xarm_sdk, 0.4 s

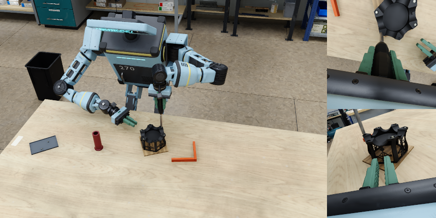R 416 71 835, 36 92 -15, 93 -36 0, 12. L 425 234 995, -1 0 -100, -1 -100 0, 28. Base. Camera 1744 590 2098, -75 -19 -64, -23 97 -3
right.set_servo_cartesian([416.0, 70.7, 834.5, 179.9, -81.1, 68.9])
right.set_gripper_position(94)
left.set_servo_cartesian([425.1, 234.3, 995.3, 179.9, 0.6, -0.4])
left.set_gripper_position(217)
base.move(0.0, 0.0, 0.0)

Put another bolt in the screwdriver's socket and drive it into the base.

right.set_servo_cartesian([415.8, 70.7, 834.6, 180.2, -81.1, 68.7])
left.set_servo_cartesian([424.3, 233.7, 992.8, 179.9, 0.5, -0.3])
left.set_gripper_position(0)
base.move(0.0, -0.2, 0.0)
